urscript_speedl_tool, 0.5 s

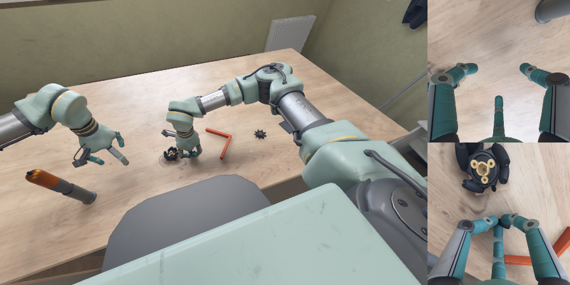R -97 565 336, 1 100 0, 70 -1 72, 8, tips 0 -10 145, 13 6 146, -10 5 146. L -354 478 275, 0 100 -1, -88 0 -47, 83, tips 0 50 147, 43 -25 146, -43 -24 146. Base. Camera 1347, 0 82 57, 100 0 0

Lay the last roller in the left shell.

speedl(in_tool([0.000, 0.000, -0.005, 0.00, 0.00, 0.00]), a=5) # right
rq_move(255) # right
set_thumb([0.000, 0.000, 0.000]) # right
set_index([-0.004, -0.001, -0.001]) # right
set_middle([0.000, 0.000, 0.000]) # right
speedl(in_tool([0.000, 0.000, 0.000, 0.00, 0.00, 0.00]), a=5) # left
rq_move(105) # left
set_thumb([0.000, 0.000, 0.000]) # left
set_index([0.000, 0.000, 0.000]) # left
set_middle([0.000, 0.000, 0.000]) # left
set_base([0.000, 0.000, 0.000])
